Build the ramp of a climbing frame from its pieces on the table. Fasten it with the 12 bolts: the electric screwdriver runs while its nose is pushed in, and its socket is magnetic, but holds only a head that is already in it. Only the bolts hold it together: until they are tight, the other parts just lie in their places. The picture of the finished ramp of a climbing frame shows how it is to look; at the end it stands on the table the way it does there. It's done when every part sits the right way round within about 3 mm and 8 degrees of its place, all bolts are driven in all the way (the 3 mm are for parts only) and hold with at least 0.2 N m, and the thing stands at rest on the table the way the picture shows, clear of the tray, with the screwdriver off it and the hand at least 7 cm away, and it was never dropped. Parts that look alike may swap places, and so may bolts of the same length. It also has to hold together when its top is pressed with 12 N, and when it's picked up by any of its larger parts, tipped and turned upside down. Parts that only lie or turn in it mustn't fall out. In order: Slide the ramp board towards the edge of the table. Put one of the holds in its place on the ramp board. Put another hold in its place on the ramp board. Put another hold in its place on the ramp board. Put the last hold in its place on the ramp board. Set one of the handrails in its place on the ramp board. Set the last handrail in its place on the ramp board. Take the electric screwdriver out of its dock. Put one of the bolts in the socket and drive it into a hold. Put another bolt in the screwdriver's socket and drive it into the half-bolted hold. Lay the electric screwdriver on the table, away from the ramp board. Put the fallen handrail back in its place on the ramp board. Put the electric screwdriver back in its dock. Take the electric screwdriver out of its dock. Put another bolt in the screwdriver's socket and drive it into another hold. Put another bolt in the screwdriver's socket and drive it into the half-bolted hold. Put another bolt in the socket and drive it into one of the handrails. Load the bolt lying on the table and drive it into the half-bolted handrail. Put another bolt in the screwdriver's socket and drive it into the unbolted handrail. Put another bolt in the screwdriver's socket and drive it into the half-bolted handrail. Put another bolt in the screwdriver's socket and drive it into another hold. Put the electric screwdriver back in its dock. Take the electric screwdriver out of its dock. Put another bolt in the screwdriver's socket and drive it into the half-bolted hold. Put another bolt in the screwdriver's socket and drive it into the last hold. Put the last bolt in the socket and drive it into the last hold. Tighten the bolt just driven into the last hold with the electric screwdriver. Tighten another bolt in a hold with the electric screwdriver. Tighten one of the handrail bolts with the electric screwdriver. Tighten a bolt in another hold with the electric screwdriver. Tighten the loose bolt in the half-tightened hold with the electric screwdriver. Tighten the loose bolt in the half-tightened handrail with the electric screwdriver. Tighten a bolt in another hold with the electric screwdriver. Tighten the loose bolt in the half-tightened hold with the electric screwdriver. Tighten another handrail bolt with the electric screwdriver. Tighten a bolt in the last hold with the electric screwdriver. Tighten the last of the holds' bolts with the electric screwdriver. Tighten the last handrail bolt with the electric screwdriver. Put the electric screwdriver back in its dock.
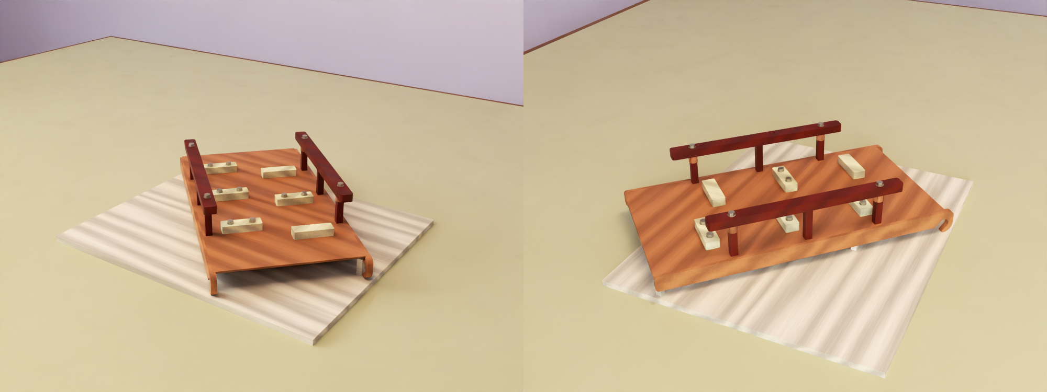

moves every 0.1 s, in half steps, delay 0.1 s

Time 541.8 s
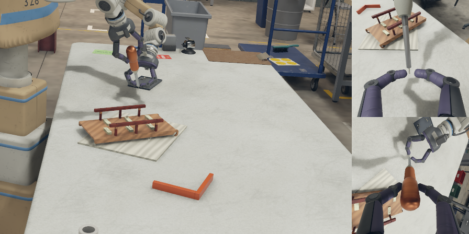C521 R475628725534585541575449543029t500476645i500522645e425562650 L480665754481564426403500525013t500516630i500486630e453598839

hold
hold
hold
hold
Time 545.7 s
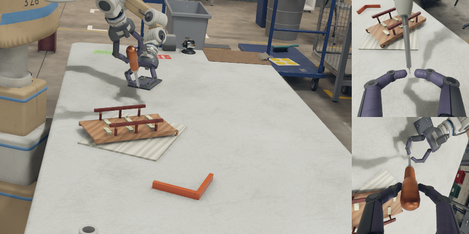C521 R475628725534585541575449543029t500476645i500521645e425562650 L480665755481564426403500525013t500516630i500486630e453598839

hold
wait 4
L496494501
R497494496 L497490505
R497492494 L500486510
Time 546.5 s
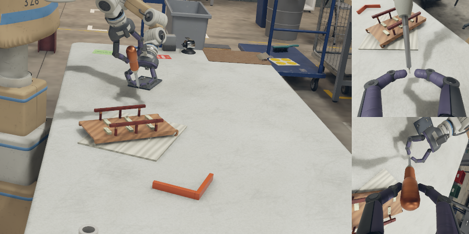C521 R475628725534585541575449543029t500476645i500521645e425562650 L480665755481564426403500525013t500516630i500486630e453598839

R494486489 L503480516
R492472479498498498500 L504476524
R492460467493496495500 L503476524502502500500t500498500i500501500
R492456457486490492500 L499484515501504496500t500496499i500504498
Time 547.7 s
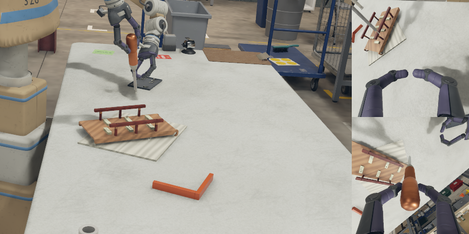C521 R475614706539590518551462577029t500476645i500522645e420544649 L482661768483572433430539560008t500513630i500488630e453587848

R505486460469470496500 L495502540503572440500
R503488461469468498500 L495504538503572442500
R503492461469468500500 L495504540504576444500
R503496465474472501500 L495502540504578446500
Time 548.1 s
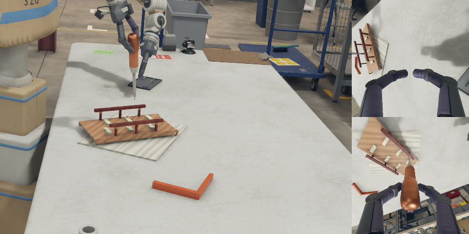C521 R477612697540592504529483594029t500476645i500522645e418537652 L481663778485581443497557582009t500513630i500488630e453582851

R503502473480478502500 L493502540504578448500e505470503
R501512482488486502500 L493502540505580450500
R498520490494494501500 L495502538505580452500
R495526497 L497502537506582456500
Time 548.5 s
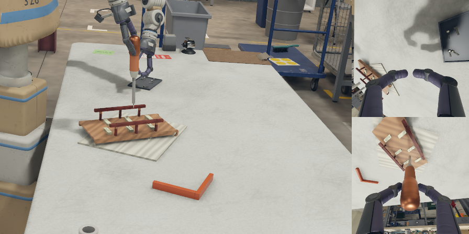C521 R478613691538592497513498599029t500476645i500522645e419535653 L481664787487587453559545567009t500513630i500488630e453576853

R496528499e509514506 L497504539508584456500
R496524499 L495504540509584460500
R497516496 L495502538507584464500
R497508496 L495502540508586466500
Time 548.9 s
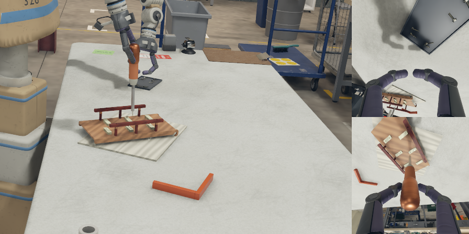C521 R478619691538592496512499599029t500476645i500522645e420538653 L481665794490592462594522528009t500513630i500488630e452572854

L495502540510588466500
R496498499 L495502540511588470500e505478493
L497502539511588471500
L497504537512588475500
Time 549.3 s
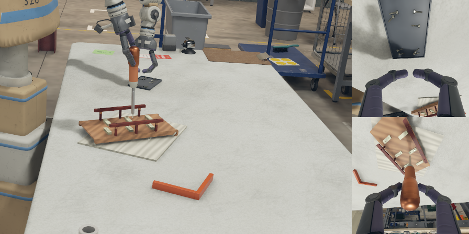C521 R478621691538592496512499599029t500476645i500522645e420539653 L481666804493596474592496461009t500513630i500488630e452568854

L493504540512590477500e500498500
L495502540512592479500
L493504540513592483500e498504502
L493506538514590487500
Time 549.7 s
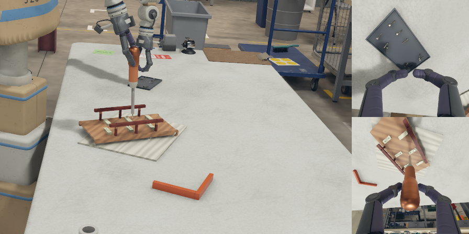C521 R478621691538592496512499599029t500476645i500522645e421539653 L480668812496599486549489413009t500513630i500488630e452566855

L493506538514588489500e498510502
Re503494504 L496506531512580490500
L493514530511566494500e500516498
L499518518507544497500
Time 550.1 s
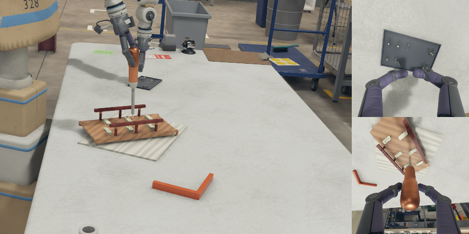C521 R478622691538593496513499599029t500476645i500522645e420540653 L479670820499600496489496401009t500513630i500488630e451567856

R496500499 L496526513506524499500
L497516505
L496504501
hold
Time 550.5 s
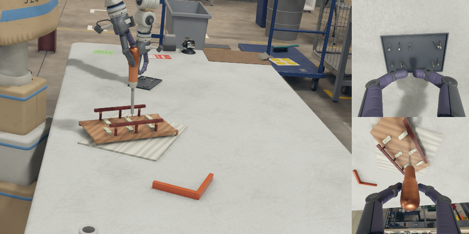C521 R478621691538592496512499599029t500476645i500522645e420538653 L480674824500600501468501405009t500513630i500488630e451570855

hold
hold
hold
hold
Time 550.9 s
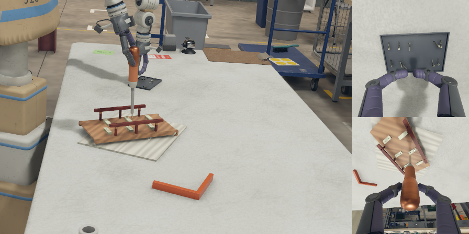C521 R478621691538592496512499599029t500476645i500522645e420538653 L479675824500600501468501405009t500513630i500488630e451570855

hold
L498496498
hold
hold
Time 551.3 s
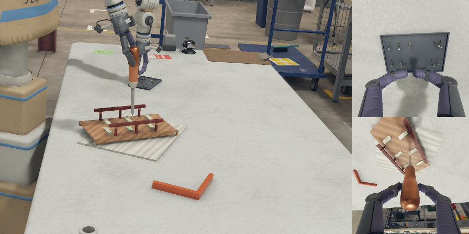C521 R478621691538592496512499599029t500476645i500522645e420538653 L479675824500600501468501405009t500513630i500488630e451570855

hold
hold
hold
hold
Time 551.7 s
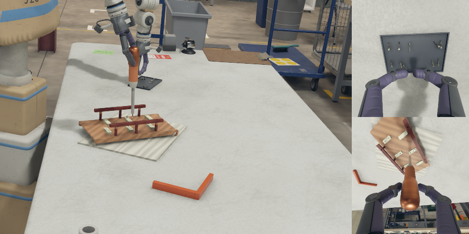C521 R478621691538592496512499599029t500476645i500522645e420538653 L480675824500600501468501405009t500513630i500488630e451570855

hold
hold
hold
hold
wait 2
